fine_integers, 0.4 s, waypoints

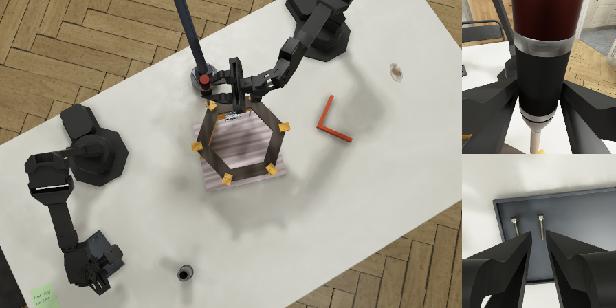R 414 -622 33, -1 0 -100, -99 -12 1, 12. L 156 -60 348, -40 -86 -31, -90 43 -1, 30. Camera 515 -192 1414, -16 10 -98, 50 87 0
41385,-62236,3305,23458,-20828,-41,1162,15611,-6006,34799,10461,-16592,7661,2981

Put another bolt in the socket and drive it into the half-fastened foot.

41155,-62374,2324,23459,-20832,-40,1162,15530,-5872,34538,10446,-16606,7645,2530
